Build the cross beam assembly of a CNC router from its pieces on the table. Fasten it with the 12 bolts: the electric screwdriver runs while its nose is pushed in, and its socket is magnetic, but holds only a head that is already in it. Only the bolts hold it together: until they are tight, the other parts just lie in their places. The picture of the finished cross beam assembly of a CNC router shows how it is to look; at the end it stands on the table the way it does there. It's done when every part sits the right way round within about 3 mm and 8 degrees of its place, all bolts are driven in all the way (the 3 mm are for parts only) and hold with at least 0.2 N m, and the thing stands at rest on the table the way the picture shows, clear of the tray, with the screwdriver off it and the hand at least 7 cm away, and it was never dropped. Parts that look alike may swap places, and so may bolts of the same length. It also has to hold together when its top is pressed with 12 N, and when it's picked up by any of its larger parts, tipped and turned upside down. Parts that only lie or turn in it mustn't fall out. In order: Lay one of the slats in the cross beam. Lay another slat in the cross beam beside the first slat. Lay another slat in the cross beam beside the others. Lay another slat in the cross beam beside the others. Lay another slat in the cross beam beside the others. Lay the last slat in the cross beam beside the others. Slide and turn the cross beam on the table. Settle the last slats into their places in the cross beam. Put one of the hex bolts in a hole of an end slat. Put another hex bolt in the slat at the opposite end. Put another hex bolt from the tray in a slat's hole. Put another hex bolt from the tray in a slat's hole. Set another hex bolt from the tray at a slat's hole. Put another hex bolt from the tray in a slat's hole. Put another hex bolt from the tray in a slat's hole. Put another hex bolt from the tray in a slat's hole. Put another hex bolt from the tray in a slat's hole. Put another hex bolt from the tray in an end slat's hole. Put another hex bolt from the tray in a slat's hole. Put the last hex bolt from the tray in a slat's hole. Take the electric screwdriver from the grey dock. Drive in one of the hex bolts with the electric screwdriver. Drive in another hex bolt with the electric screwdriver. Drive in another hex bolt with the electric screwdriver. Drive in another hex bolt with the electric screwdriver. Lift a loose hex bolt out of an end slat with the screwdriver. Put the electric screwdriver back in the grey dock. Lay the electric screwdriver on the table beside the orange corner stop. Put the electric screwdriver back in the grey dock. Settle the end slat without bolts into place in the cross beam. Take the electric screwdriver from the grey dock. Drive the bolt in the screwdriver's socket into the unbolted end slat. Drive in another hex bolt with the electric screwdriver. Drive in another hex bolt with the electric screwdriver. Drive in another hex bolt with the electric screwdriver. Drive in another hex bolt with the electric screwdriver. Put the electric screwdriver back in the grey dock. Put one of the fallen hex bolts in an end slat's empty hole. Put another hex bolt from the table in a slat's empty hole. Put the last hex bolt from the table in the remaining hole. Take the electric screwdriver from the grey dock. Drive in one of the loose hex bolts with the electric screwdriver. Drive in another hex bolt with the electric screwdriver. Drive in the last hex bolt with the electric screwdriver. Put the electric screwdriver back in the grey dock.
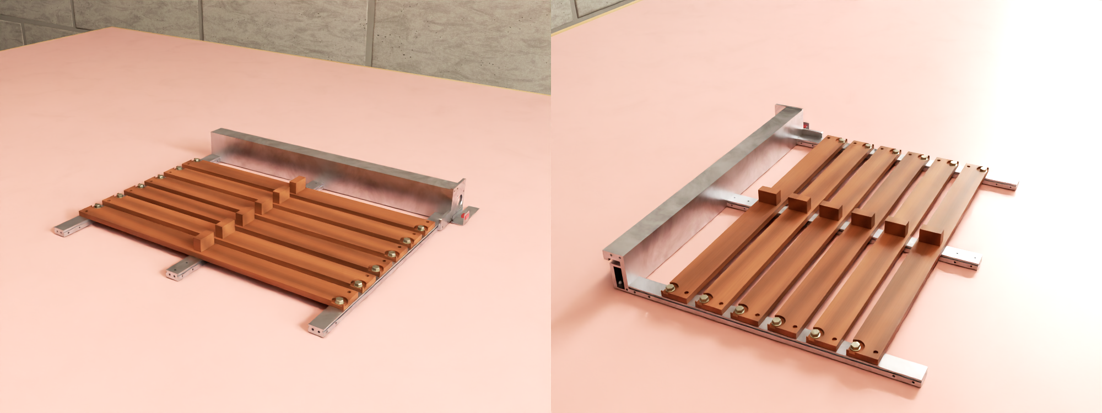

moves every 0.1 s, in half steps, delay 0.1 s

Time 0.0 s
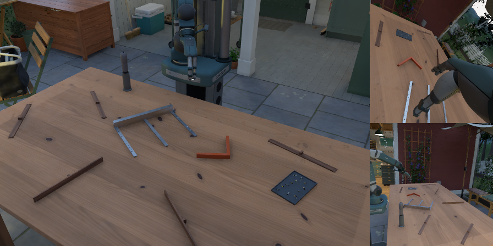C534 R507650579501600500504500400096t515488623i521606624m504606625e497570692

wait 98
R500494500
R500482500e500482500
R500470500e500466500
R500462500e499456498
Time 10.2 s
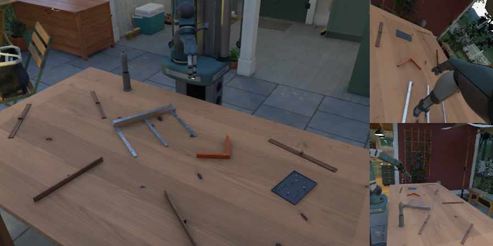C534 R507647579501600500504500400096t515488623i521606624m504606625e497569692

R500454500e500452500
R500444500e500444500
R500438500e500434500
R500434500e501424497
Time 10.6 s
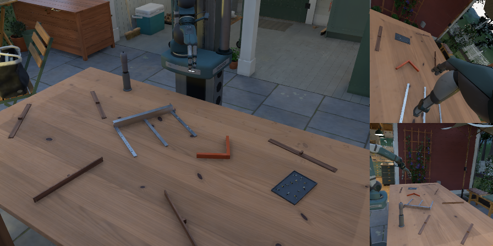C534 R507636579501600500504500400096t515488623i521606624m504606625e497560693

R498430501e500412496
R498428501e501400493
R499430503e500388491
R501432502e501380488
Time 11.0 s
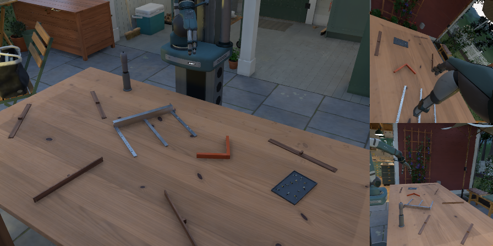C534 R507621579501600500504500400096t515488623i521606624m504606625e497550694

R501438502e500374487
R499444503e501372486
R499452503e501372486
R499462503e501378486
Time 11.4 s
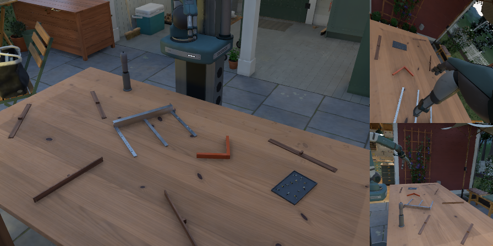C534 R507608579501600501504501400096t515488623i521606624m504606625e497540694

R500474504e501390486
R500484504e501406486
Re500426487
Re501446488
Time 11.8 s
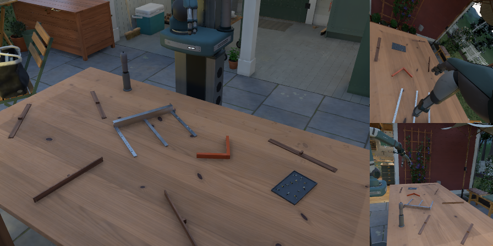C534 R507603579501600501504501400096t515488623i521606624m504606625e497530694

hold
R500500500
hold
hold
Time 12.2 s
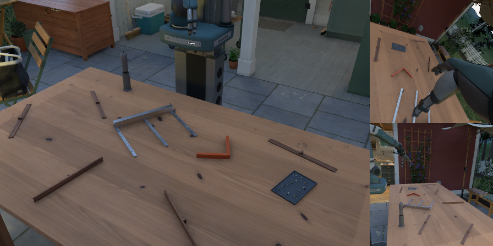C534 R507603579501600500504500400096t515488623i521606624m504606625e497524692

hold
hold
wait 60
R489500488500502500500
R474500473499506503500
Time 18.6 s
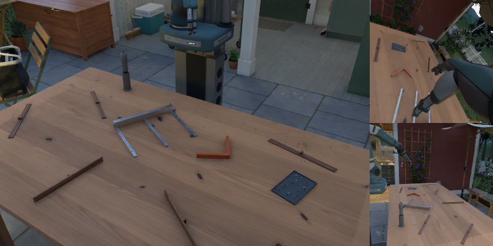C534 R507603579501600500504500400096t515488623i521606624m504606625e497524692

R454502457499510503500
R437502446497512504500
R422502440498512505500
R415502439498512505500
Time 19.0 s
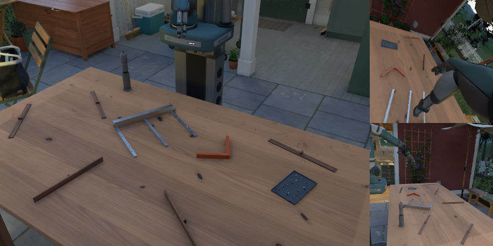C534 R496603569499600499496499400096t515488623i521606624m504606625e498523684

R408500443497512506500
R404498449498512508500
R400498454498510508500
R396500458498510508500
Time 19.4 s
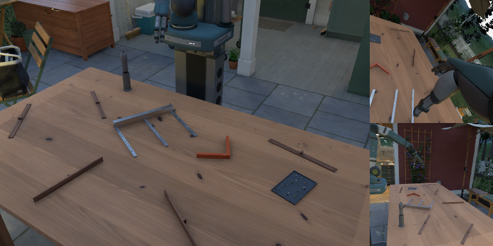C534 R477603557494600499487498401096t515488623i521606624m504606625e497522670

R394500464498510508500
R396498472499510510500
R396498476500508509500
R393500478500508509500
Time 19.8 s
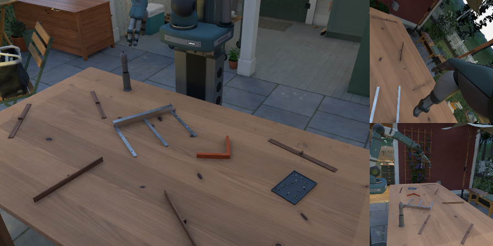C534 R456603549488599499480497402096t515488623i521606624m504606625e493524659

R390502482499508510500
R391500488499508510500
R392498494500508509500
R390498498500508509500
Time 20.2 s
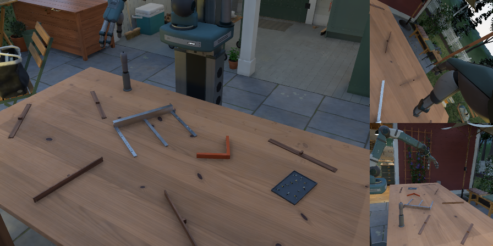C534 R433603545482598500474496403096t515488623i521606624m504606625e486527650

R389498501500508509500
R390498502500508509500
R390500507502506508500
R393502512503506510500
